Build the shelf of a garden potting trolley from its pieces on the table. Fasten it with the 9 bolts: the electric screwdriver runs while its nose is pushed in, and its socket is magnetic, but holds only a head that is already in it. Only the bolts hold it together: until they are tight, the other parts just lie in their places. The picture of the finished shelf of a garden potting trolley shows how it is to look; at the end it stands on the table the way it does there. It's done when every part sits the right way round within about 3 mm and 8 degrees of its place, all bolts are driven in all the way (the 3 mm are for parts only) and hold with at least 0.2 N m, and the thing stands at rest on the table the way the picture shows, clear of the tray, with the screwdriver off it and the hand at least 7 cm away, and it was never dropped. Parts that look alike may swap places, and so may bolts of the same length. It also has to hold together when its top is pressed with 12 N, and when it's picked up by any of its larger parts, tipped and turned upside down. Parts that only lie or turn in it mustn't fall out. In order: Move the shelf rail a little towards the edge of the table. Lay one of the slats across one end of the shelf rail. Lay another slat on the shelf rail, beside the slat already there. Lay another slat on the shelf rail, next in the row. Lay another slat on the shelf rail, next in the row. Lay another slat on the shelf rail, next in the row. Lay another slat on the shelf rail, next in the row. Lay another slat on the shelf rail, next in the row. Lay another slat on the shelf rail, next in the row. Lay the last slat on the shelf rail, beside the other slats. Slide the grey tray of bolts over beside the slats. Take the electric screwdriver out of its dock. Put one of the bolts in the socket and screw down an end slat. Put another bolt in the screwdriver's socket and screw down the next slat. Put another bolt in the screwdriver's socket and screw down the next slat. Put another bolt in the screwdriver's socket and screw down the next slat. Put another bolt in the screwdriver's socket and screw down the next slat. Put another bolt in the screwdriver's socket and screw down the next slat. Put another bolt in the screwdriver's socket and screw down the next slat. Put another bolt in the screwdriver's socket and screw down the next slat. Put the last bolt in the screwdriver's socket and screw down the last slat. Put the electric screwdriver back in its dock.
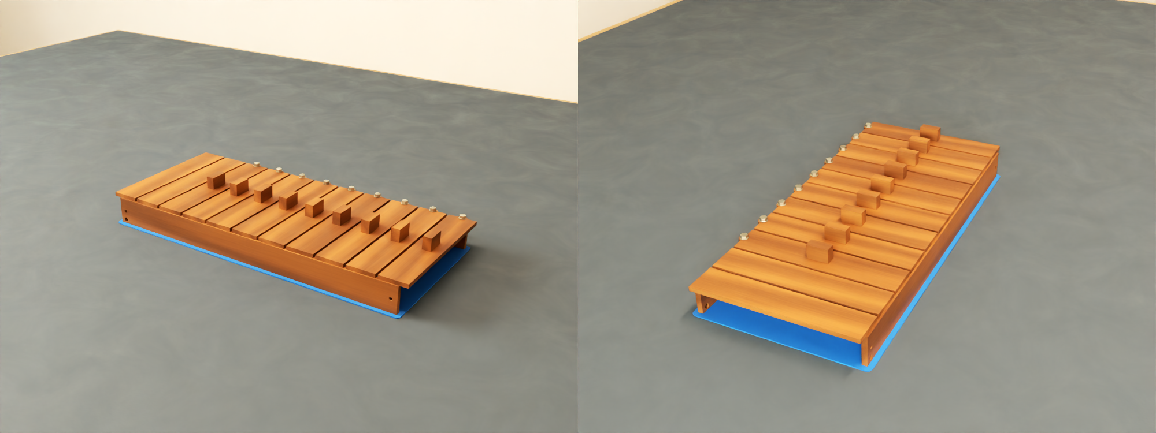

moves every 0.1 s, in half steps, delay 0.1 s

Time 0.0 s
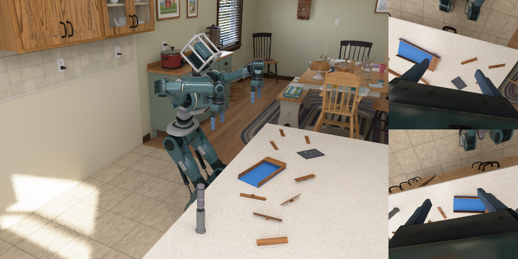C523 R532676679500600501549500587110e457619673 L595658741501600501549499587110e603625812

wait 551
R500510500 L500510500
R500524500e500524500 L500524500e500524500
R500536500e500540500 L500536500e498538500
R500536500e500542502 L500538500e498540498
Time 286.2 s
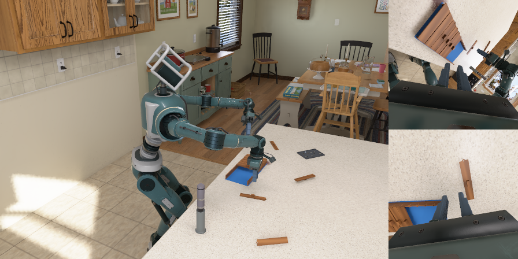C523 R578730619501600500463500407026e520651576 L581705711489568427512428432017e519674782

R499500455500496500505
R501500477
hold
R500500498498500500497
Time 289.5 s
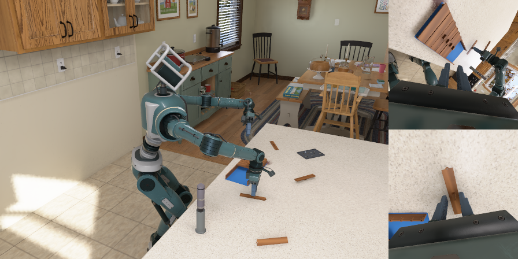C523 R575744609500600499467499406028e517656574 L581705711489568427512428432017e519674782

R500510498
R500506500
hold
hold
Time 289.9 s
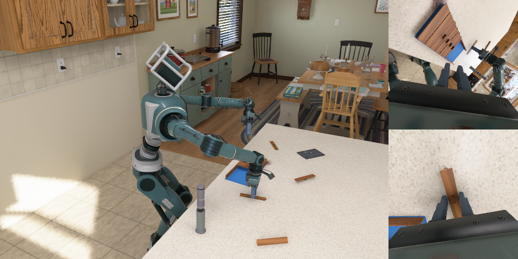C523 R575747609500600499467499406028e518657574 L581705711489568427512428432017e519674782

R500498500500500500472
hold
hold
hold
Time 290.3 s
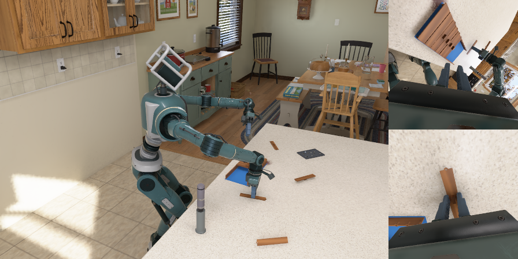C523 R575747609500600499467499406014e518657574 L581705711489568427512428432017e519674782

hold
hold
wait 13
R500492500
R500480502
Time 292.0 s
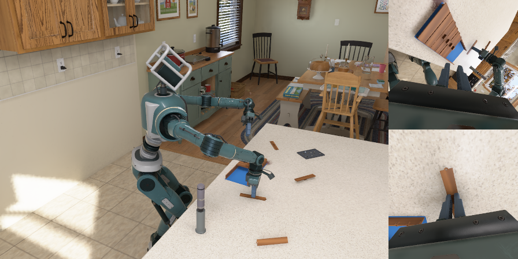C523 R575747609500600499467499406007e518657574 L581705711489568427512428432017e519674782

R500458502
R501442506
R505436525500504500500
R507440550500506502500
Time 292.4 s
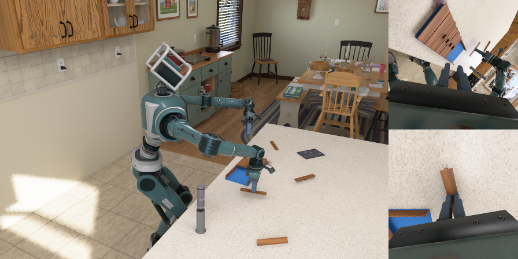C523 R575737610501600499466500406007e516655573 L581705711489568427512428432017e519674782

R508460576500506502500 L500500500
R510482594500508500500
R509498600500510500500
R509500600502510500500
